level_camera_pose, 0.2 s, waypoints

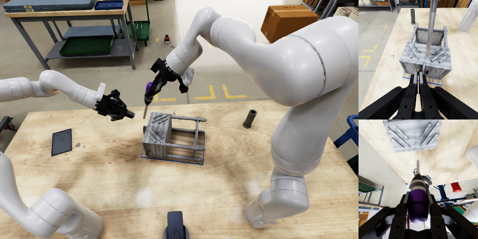R -106 459 523, -63 78 6, -19 -9 -98, 33. L -229 618 539, 78 62 5, 7 0 -100, 2. Camera 821, 0 77 63, 100 0 0
R474615381437578506481491402033 L443655385578562505507500400002

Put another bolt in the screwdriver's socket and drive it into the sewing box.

R473613386426567506481488403022 L443655385579562505507500400000
